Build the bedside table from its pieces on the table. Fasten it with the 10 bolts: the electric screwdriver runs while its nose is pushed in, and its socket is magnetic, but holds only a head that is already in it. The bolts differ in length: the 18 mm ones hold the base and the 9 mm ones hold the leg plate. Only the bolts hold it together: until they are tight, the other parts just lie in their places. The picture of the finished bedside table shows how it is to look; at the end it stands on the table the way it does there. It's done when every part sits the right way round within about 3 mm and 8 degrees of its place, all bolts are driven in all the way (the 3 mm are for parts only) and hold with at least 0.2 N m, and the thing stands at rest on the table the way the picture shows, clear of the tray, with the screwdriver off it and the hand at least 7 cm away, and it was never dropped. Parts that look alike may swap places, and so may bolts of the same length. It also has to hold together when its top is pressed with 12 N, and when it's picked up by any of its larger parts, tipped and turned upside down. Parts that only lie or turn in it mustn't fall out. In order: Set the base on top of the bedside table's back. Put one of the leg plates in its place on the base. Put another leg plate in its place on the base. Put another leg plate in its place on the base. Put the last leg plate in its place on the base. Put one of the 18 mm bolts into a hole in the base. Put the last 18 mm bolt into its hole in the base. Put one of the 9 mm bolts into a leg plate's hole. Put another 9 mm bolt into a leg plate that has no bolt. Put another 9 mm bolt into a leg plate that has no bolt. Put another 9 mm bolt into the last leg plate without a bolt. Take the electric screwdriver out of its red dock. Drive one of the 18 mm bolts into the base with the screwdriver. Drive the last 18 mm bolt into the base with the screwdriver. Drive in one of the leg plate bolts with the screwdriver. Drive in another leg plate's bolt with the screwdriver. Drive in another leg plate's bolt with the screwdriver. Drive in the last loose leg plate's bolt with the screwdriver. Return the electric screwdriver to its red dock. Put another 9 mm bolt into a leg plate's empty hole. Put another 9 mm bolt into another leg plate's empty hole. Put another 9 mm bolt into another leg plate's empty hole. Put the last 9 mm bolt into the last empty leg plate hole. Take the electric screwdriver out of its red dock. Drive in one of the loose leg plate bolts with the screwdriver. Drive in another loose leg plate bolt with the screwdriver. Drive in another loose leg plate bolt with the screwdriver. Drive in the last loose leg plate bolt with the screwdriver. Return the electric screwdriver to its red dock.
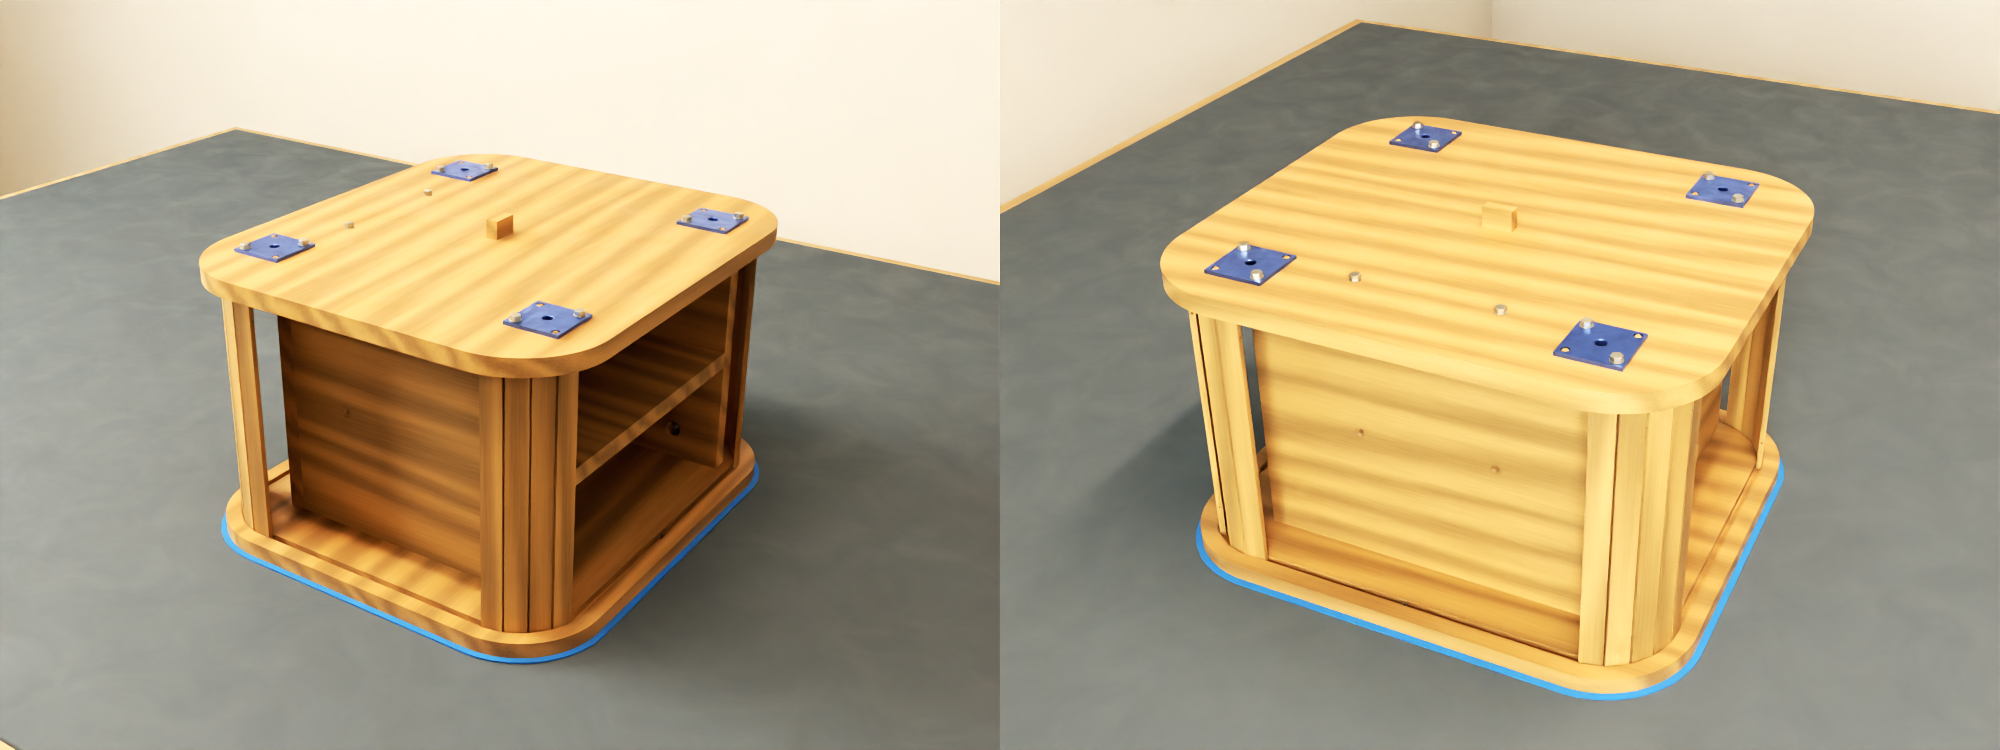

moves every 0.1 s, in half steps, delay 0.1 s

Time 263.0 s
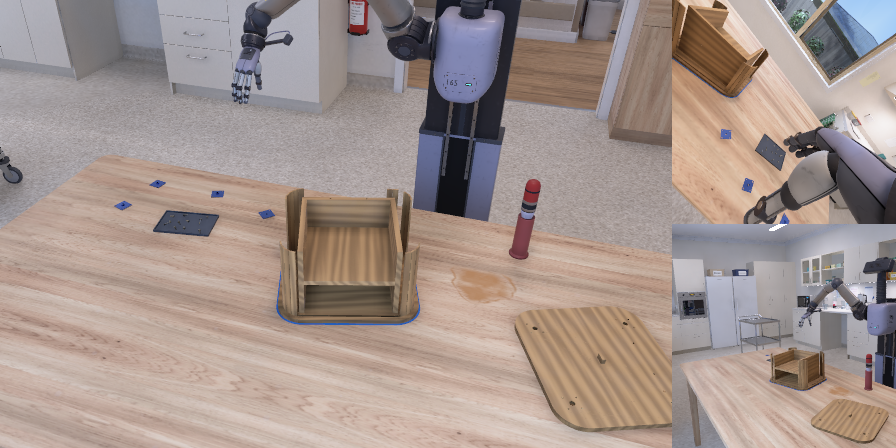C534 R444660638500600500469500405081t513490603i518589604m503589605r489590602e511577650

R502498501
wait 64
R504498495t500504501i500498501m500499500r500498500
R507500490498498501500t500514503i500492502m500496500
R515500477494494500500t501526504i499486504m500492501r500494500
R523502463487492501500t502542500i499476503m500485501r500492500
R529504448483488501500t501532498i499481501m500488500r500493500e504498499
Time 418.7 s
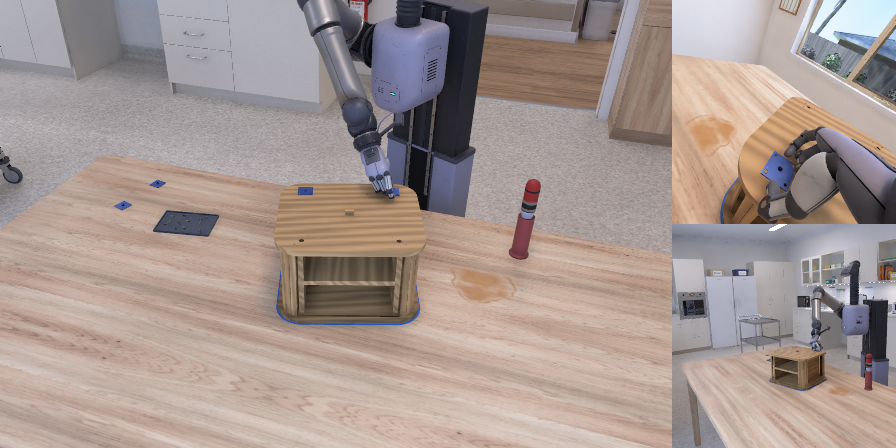C534 R533685552540592499500499400026t513513590i514566591m505537555r492535548e488593621

Rt498495499m500500505
Ri499500500m500501504r500500504
Rt500502500i500496500r500500502
Rt501509499i501491499m500500499r500501499
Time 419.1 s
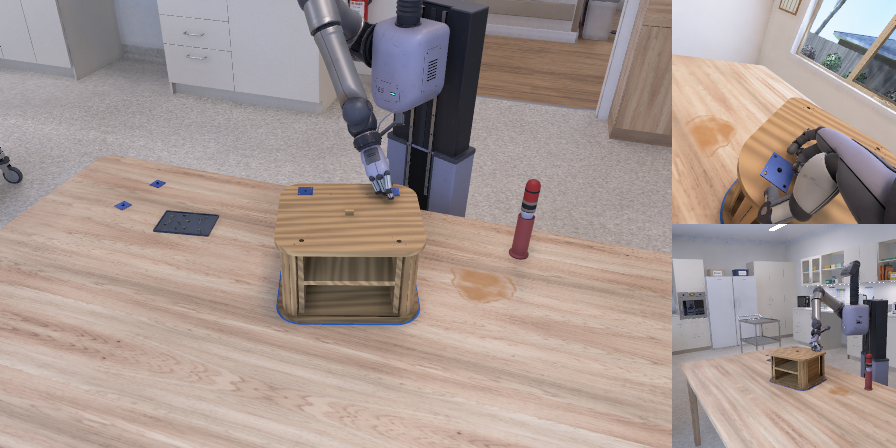C534 R533685552540592499500500400030t512510591i513569591m505537562r492534555e489593621

R502494501t501515498i502486497m500500497r500500497
R496480499t501513498
R480472498501498496500t500494500i499506501m500500502r500500502
R460468501501498490500r500500503
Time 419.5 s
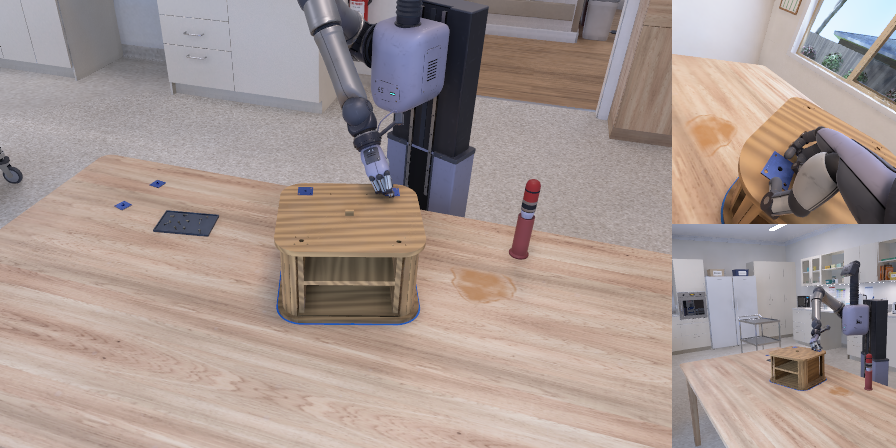C534 R532684552540592500500500400012t513522589i515556589m505537559r492534552e488592623

R452474501
R456480500501500490500
R473488499502500494500
hold
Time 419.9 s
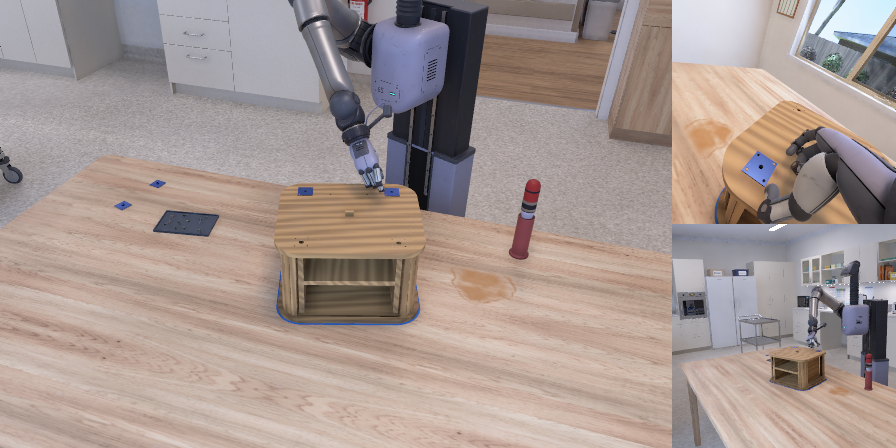C534 R526680552544590500501500400028t513511590i513567591m505537562r492534555e481593626

hold
R500498500
hold
hold
hold
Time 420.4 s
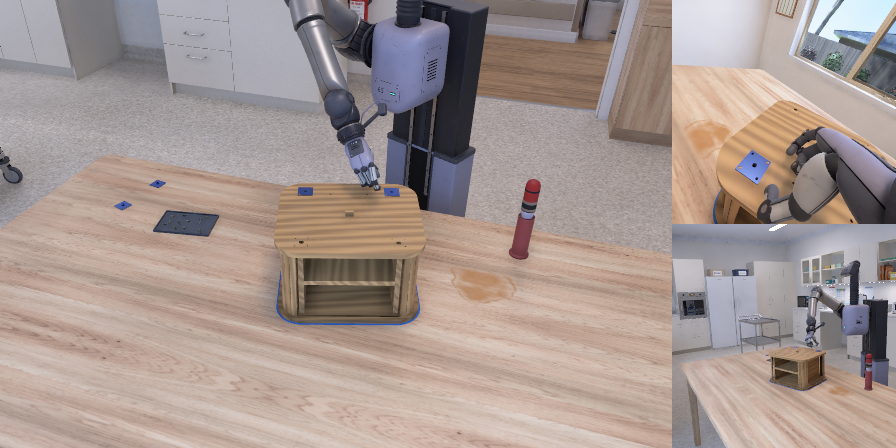C534 R525679552545589501501501400028t513511590i513568591m505537562r492534556e480593627

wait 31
R502492501
R502482501
R502466501
R502452501
R502450501
